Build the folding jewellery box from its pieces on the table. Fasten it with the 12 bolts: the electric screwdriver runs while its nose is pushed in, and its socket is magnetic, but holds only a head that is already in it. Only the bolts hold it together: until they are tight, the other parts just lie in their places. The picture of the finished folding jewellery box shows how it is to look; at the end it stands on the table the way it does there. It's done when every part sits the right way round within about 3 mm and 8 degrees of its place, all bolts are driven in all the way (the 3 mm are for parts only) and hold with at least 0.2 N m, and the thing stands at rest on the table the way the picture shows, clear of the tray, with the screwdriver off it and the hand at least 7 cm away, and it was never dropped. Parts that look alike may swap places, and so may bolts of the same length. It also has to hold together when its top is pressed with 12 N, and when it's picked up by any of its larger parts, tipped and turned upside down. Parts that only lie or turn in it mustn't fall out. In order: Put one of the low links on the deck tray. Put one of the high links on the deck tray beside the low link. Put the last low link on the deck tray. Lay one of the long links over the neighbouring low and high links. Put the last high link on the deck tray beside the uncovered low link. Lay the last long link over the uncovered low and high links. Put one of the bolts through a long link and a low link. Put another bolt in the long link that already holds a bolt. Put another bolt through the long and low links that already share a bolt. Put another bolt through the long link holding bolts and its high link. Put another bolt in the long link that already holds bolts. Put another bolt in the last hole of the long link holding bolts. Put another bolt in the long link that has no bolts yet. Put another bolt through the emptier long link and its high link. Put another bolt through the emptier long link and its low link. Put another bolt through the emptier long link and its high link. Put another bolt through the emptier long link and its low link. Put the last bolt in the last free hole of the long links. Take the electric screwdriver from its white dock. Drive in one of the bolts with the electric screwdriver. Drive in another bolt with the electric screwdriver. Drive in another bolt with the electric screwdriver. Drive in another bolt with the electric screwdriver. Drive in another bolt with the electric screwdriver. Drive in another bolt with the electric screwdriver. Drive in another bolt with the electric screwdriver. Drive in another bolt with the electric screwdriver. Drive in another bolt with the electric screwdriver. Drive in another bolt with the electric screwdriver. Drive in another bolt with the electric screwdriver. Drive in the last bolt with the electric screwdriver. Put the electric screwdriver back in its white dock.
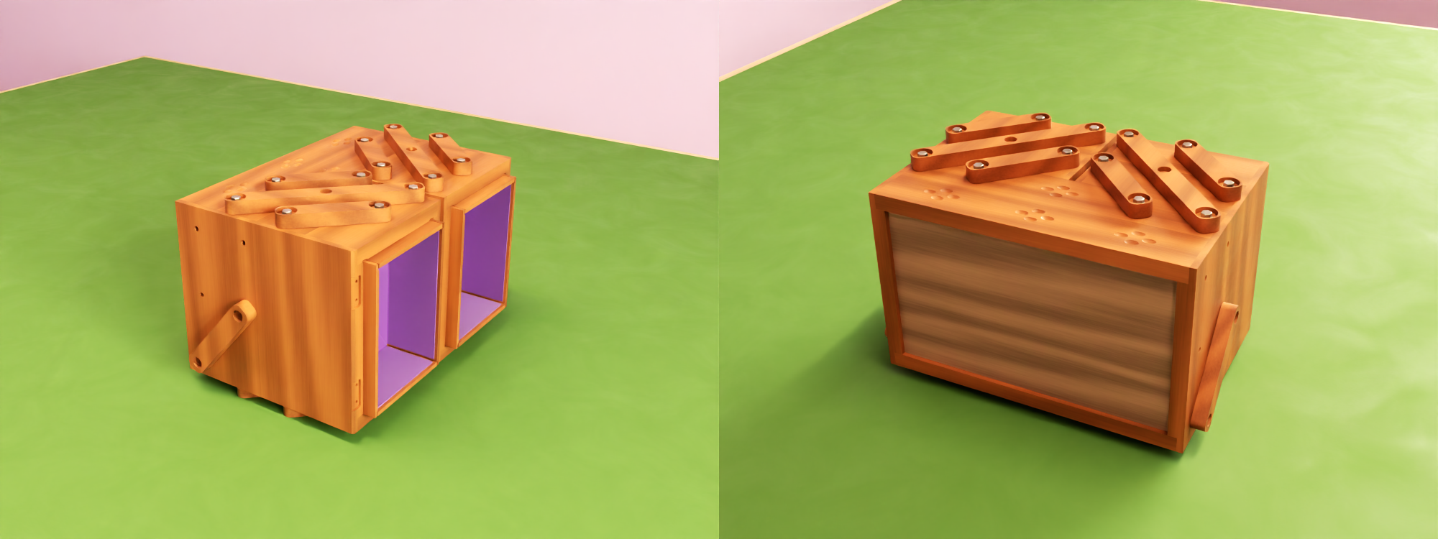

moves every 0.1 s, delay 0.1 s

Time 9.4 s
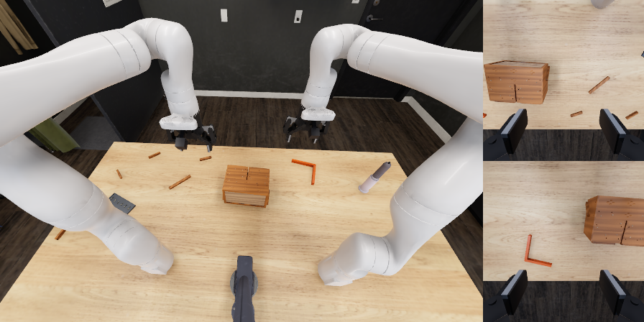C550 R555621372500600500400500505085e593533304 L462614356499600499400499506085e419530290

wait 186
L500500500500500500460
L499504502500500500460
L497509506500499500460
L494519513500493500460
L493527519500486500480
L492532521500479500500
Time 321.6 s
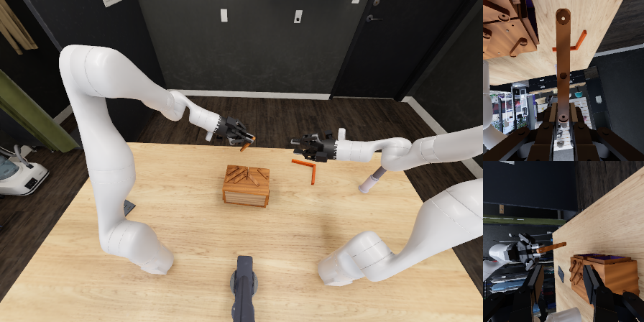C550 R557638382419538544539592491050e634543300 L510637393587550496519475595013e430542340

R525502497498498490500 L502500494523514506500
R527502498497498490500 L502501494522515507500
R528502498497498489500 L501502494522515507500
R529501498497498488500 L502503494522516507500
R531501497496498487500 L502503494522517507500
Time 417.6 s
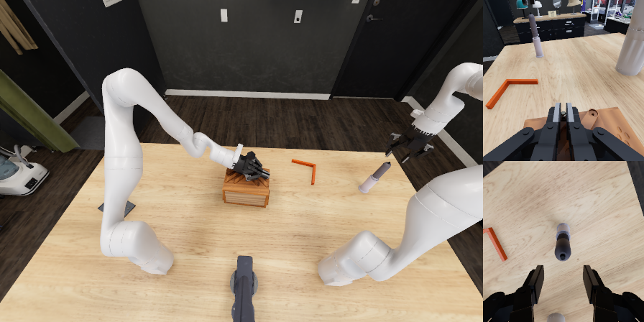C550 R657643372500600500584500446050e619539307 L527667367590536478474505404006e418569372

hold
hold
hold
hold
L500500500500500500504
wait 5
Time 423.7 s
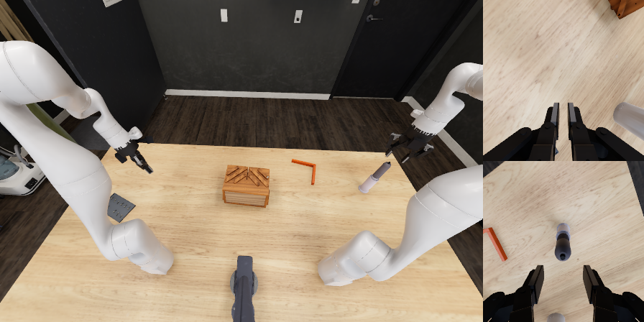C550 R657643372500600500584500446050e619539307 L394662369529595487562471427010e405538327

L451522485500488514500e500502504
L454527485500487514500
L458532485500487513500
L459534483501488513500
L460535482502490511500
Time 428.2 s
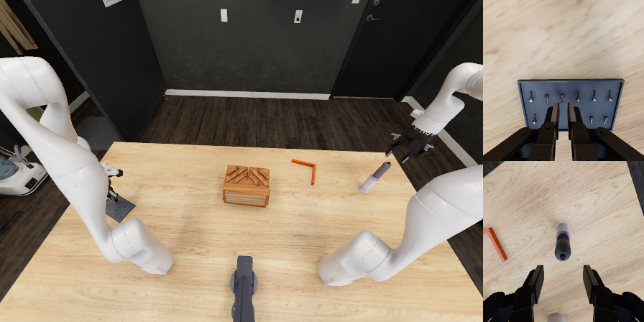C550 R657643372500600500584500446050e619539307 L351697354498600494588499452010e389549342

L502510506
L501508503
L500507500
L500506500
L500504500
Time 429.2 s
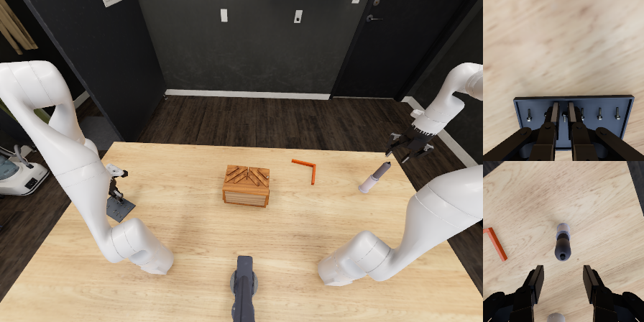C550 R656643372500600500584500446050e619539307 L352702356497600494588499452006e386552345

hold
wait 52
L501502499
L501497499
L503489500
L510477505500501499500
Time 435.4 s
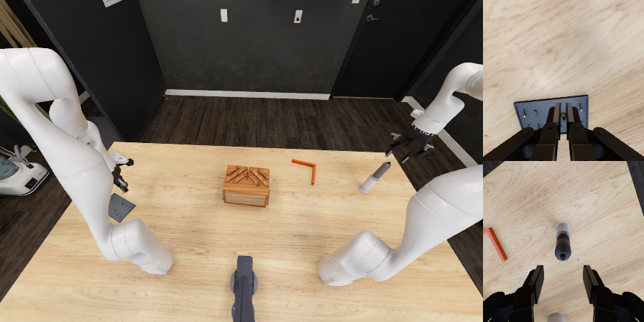C550 R656643372500600500584500446050e619539307 L369683362505600491582491443006e402542336

L543467514497515487500
L546469514497515486500
L548473511497515486500
L552477510498515485500
L554482508499515485500e505500502
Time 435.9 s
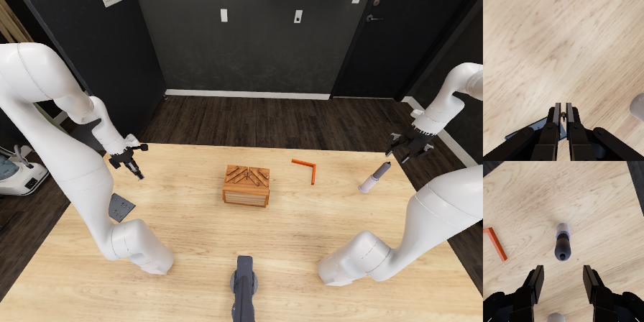C550 R657643372500600500584500446050e619539307 L393667369524596483559472425006e405539331

L554486507500515485500
L556488505501514484500
L557488504501514484500
L557490503501514484500
L557494502502513484500
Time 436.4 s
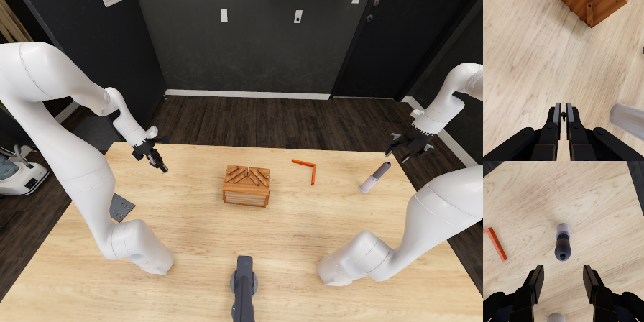C550 R657643372500600500584500446050e619539307 L422660371543587475528461412006e407540333

L556497501503512484500
L557498501504512483500
L556498502504512483500
L555497503505511483500
L556498501506511483500e502510518
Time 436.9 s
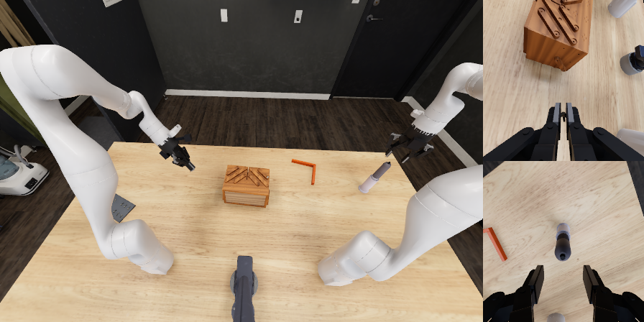C550 R657643372500600500584500446050e619539307 L452659372560574470497464407006e407544341

L557500498506510483500
L557501496506509483500
L556500495507509483500
L556500495507508483500
L557500495508508483500
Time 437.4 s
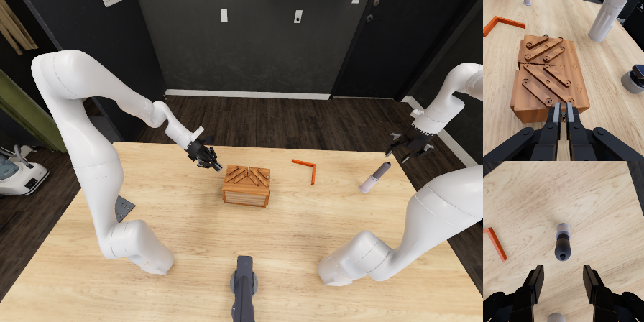C550 R657643372500600500584500446050e619539307 L481659370574558465471480406006e408550352

L555501492508507483500
L554500488508506483500e503521526
L553501484508505484500
L552501481507504486500
L550502481505502490500
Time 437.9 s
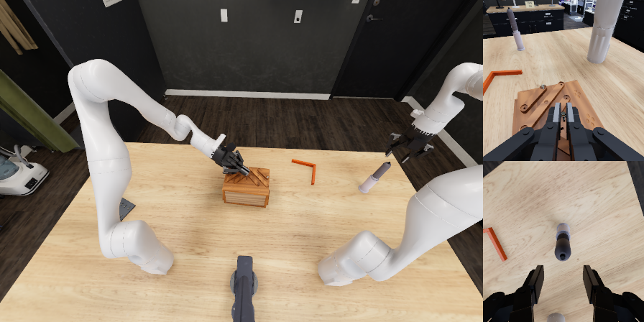C550 R657643372500600500584500446050e619539307 L510659364583540462457503410006e410561365

L546502482503501493500
L536505486
L524510490501500499500e515509509
L512511495
L504510498
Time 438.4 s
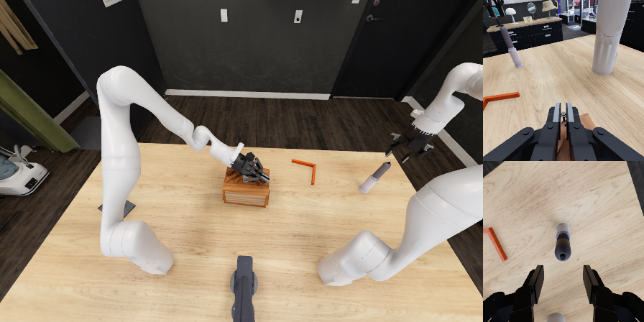C550 R657643372500600500584500446050e619539307 L527662357585536461456508411006e418568371

L500506501
hold
hold
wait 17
L499502500
L498504501
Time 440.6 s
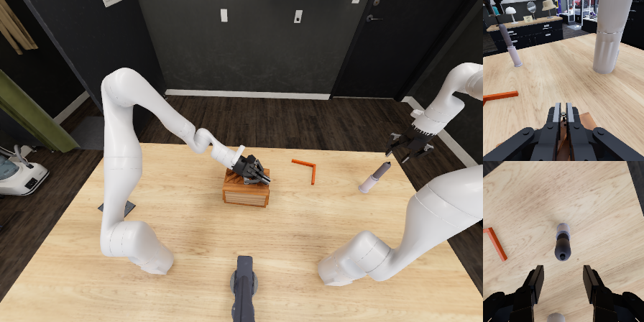C550 R657643372500600500584500446050e619539307 L527664357585536462456509410006e418569372

L498505501
L499504501
L500503500
L500502500
L501501500
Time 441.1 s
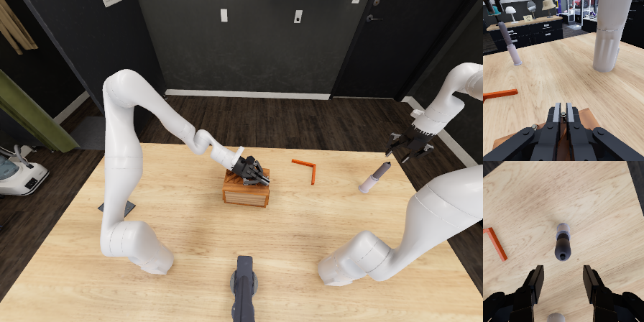C550 R657643372500600500584500446050e619539307 L526666357585536462456509410006e417570373

L501502499
L502502499
L501502499
L500501500
L499502500
hold
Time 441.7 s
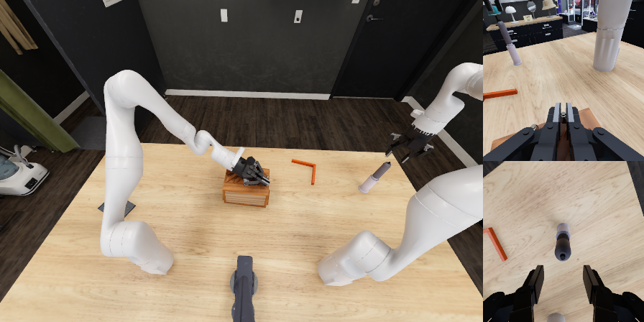C550 R657643372500600500584500446050e619539307 L526666357585536462456509410006e418571374

hold
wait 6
L500500500500500500504
hold
hold
hold
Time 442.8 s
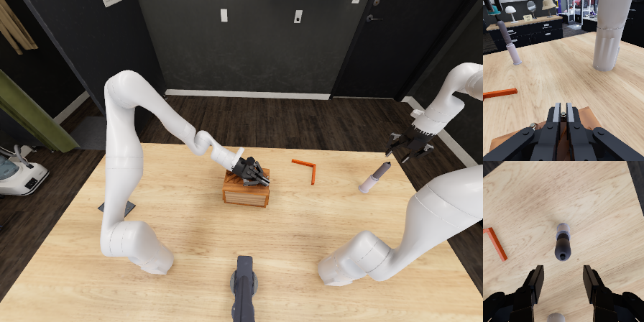C550 R657643372500600500584500446050e619539307 L526667357585536462456508410010e417571374

hold
hold
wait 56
L499495500
L497490501
L485484506
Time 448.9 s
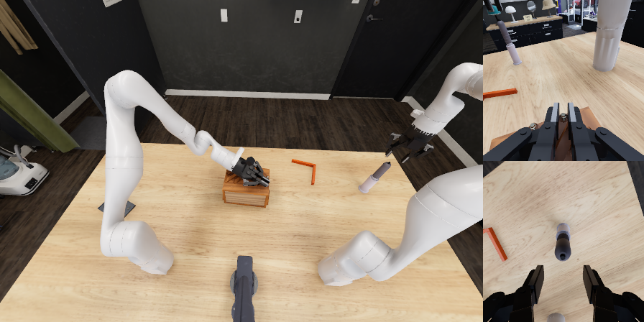C550 R657643372500600500584500446050e619539307 L526665357585536462456508410010e417570373

L470482511499499502500
L457485516498498504500
L452490515496498507500
L448494518494496511500
L447494519492495513500
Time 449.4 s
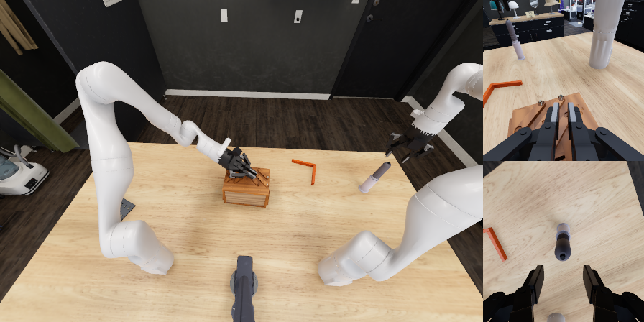C550 R657643372500600500584500446050e619539307 L507658363584541464459502409010e408558361

L446496516491494515500e499479475
L446498512491494516500
L446499508491493517500
L444499508492492517500
L443497507492491517500
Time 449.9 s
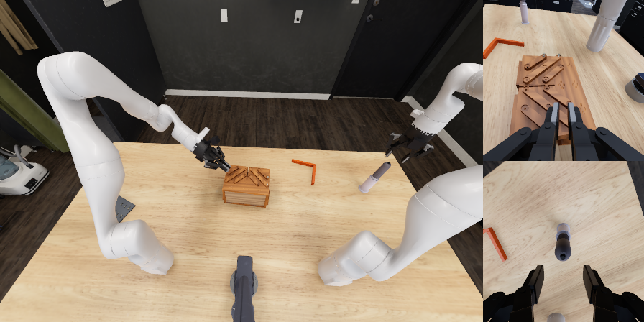C550 R656643372500600500584500446050e619539307 L478656370574558466474478406010e406548348

L440496507492491517500
L440497505493490517500
L441499503494490517500
L442499502494489516500
L443499501494488516500
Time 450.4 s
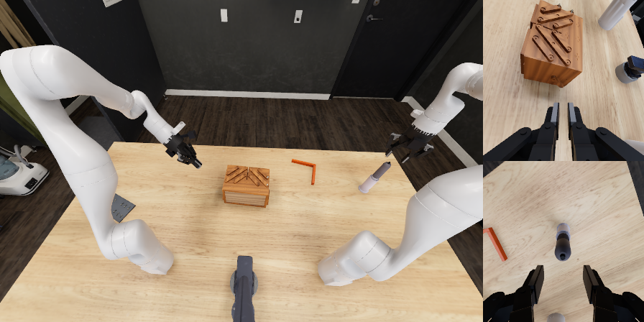C550 R657643372500600500584500446050e619539307 L448655373561574470501462407010e405542338

L443500499495488516500
L444502495495488516500
L442504496496487516500
L442506498497487516500e502497494
L443509497497487516500
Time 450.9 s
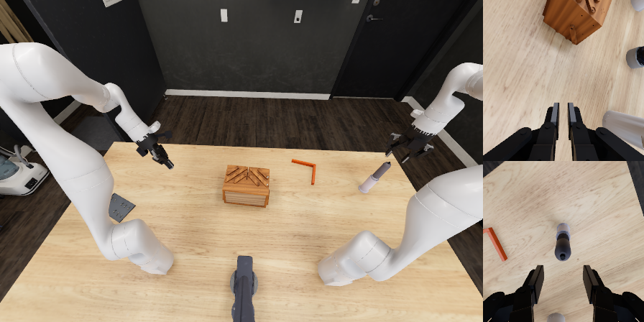C550 R657643372500600500584500446050e619539307 L418656371545586476533459415010e405539331

L445511494498486515500
L446514493499486515500
L446517493499486515500
L448519492500486514500
L448521491501485514500
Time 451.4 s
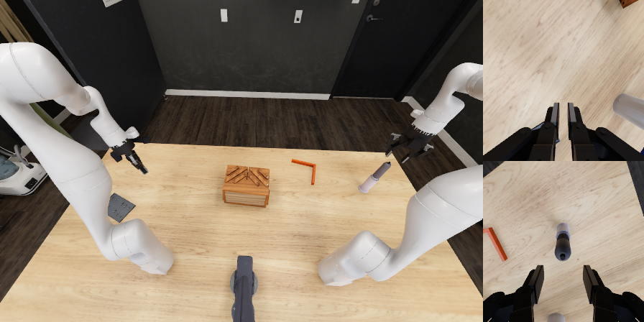C550 R657643372500600500584500446050e619539307 L389663368526595483563469429010e403539331

L450524488501485514500
L454529486502485514500
L456532484503485513500
L457533484503486512500
L458534484503489510500
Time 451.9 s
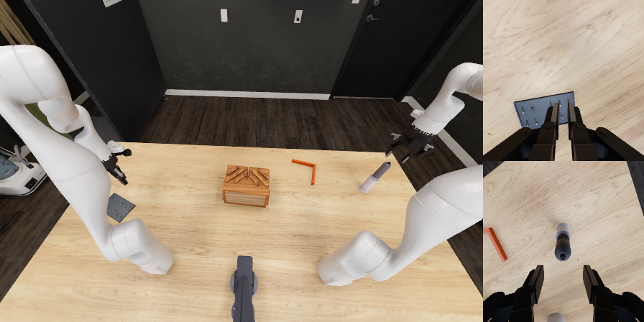C550 R657643372500600500584500446050e619539307 L364678361508599490585488449010e398542334

L460534486503491508500e481514517
L466530487502494506500
L473525489
L483519493
L492514497
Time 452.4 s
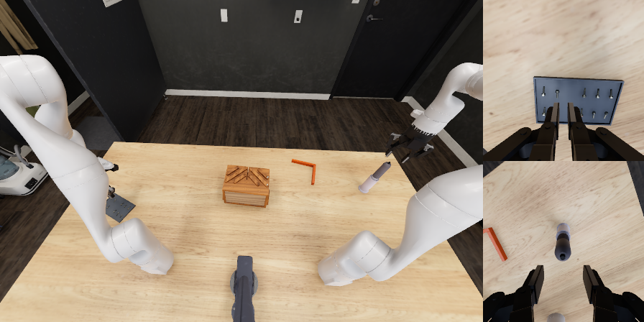C550 R657643372500600500584500446050e619539307 L346693355499600493591498459010e387549341

L497507500
hold
L501500501
L501500500
hold
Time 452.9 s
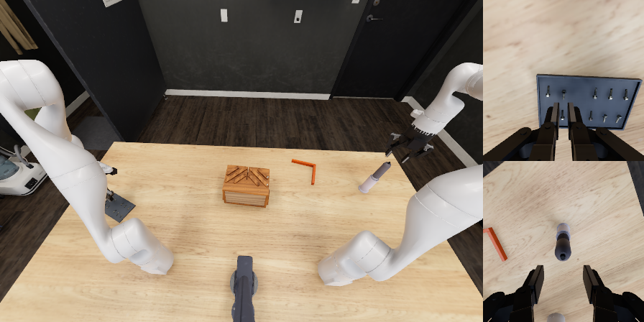C550 R657643372500600500584500446050e619539307 L345696354499600493591499459010e386550342

hold
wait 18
L500500501
L502502505
L504505509
L505508509
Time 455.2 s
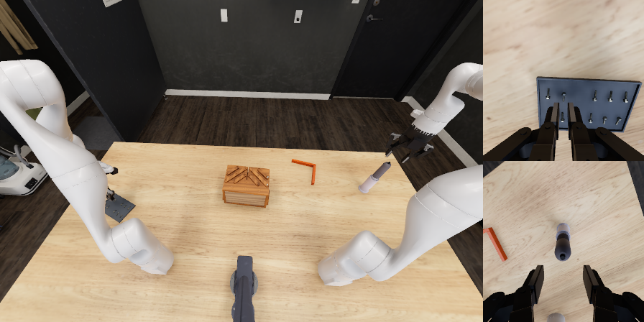C550 R656643372500600500584500446050e619539307 L346697356498600494591499458010e386551343

L504509507
L502509504
L500508502
L499507500
L500506500
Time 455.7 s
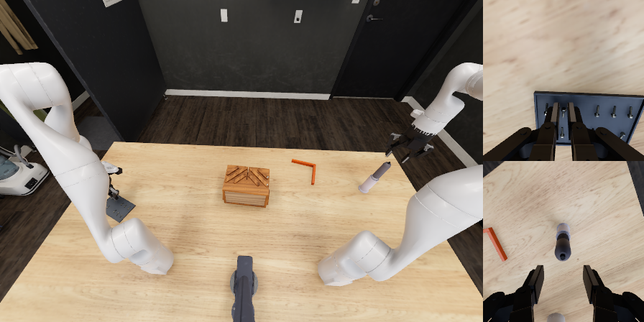C550 R657643372500600500584500446050e619539307 L347701358498600493591499458010e384554346

L501504500
L501502500
hold
L501502500500500500495
L501502500500500500495
L501502500500500500491
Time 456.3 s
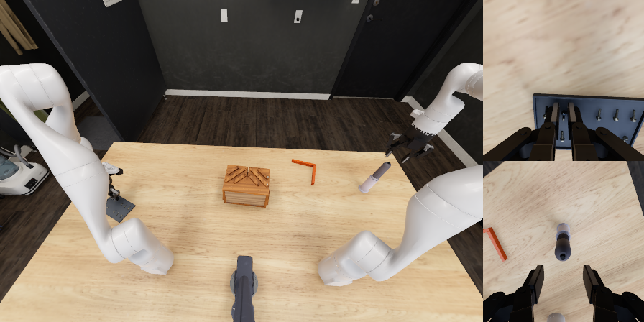C550 R656643372500600500584500446050e619539307 L347702358498600494591499459006e384554347

L501499499
hold
L500502500
hold
hold
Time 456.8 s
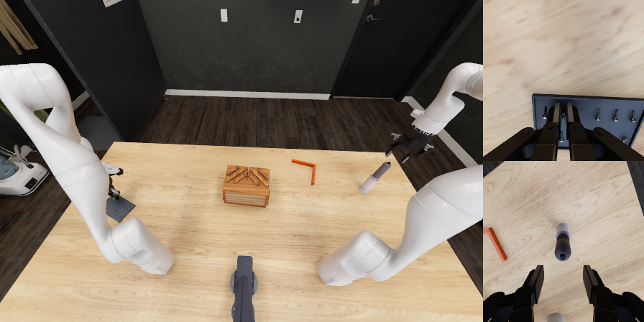C550 R657643372500600500584500446050e619539307 L347702358498600494591499459006e384554347

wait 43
L500499500
L500494500
L505484502
L515472506499501499500
L525465509499503497500
L532465509498505495500
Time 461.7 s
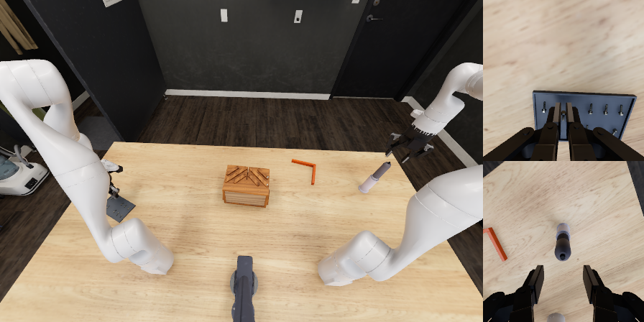C550 R657643372500600500584500446050e619539307 L351694360499600494590498457006e392548342

L537466509497508493500
L540466511496512490500
L542466513496513488500
L545469512497514487500
L547472511498515486500
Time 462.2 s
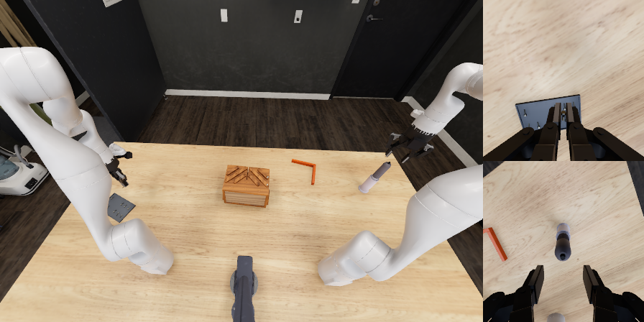C550 R657643372500600500584500446050e619539307 L372676365512598488580483442006e401541334

L548474509498515485500
L550477508498514485500e505499501
L552481509499514485500
L554486510500514485500
L555489510501514484500
